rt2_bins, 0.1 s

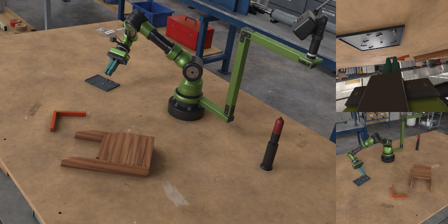R 186 -369 832, 72 25 -65, -33 94 0, 6. Camera 1159 1131 1696, -59 -63 -51, -77 63 11

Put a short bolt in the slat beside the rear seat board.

0 135 143 133 125 135 136 254
